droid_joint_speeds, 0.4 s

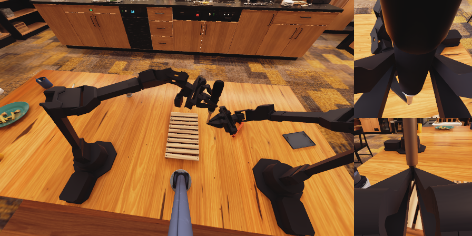R joints 35 4 132 99 72 43, 243 -112 181, -27 96 -12, 96 27 0, 2. L joints 61 18 71 55 47 116, 240 -103 325, -19 -90 -40, -98 21 0, 29. Camera -87 8 659, 58 6 -81, 11 -99 0

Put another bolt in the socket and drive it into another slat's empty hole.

[0.01, 0.00, -0.01, 0.02, 0.01, 0.02, 1.00, 0.00, 0.00, 0.00, -0.03, 0.00, 0.02, 0.63]
